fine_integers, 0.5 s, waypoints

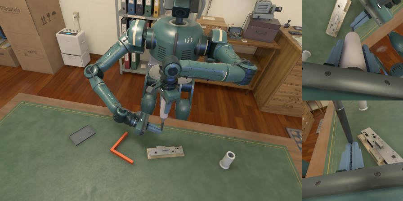R 445 -12 87, 0 94 -34, 100 -1 -2, 2. L 450 -3 260, -1 0 -100, -85 -53 1, 37. Base. Camera 996 1 796, -73 -9 -68, -17 98 6
44523,-1196,8677,-14727,-14389,-10071,155,44958,-321,26009,27387,-15235,-77,3748,0,0,0

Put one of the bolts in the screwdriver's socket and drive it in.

44501,-1217,8636,-14738,-14390,-10069,0,44810,-482,26164,23932,-20244,-73,2741,0,7,0
